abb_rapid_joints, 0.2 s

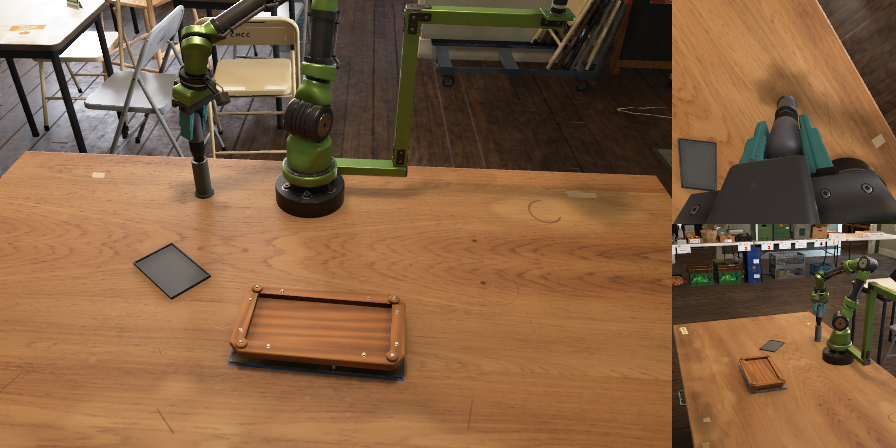R joints 29 -24 -45 135 -49 66 40, -2 -270 180, -9 -20 -98, -91 42 0, 35. Camera 1166 121 830, -79 -4 -61, -6 100 1
MoveAbsJ [28.8,-24.3,-45.5,135.1,-49.2,66.3,39.9], vmax, fine, tool0;
g_MoveTo 34.8;

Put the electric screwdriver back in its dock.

MoveAbsJ [28.6,-23.8,-46.0,135.5,-48.9,65.2,40.2], vmax, fine, tool0;
g_MoveTo 24.7;
